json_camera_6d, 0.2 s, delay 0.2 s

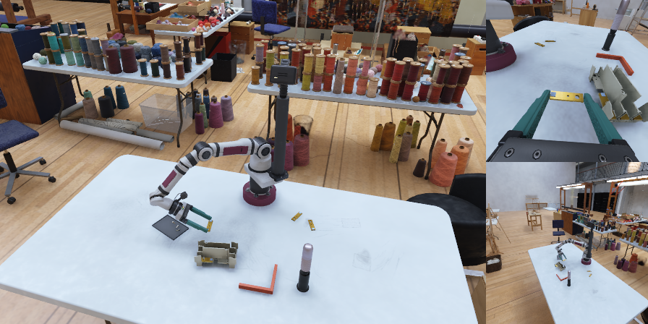R -158 271 1596, 86 47 18, -13 55 -83, 67. Camera 1174, 0 -84 -55
{"arm": {"position": [-0.158, 0.271, 1.596], "rotation": [0.490, -0.689, -0.534, -0.127, 0.550, -0.826], "gripper": 0.067}}

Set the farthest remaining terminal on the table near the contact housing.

{"arm": {"position": [-0.160, 0.309, 1.622], "rotation": [0.498, -0.685, -0.532, -0.129, 0.549, -0.826], "gripper": 0.059}}
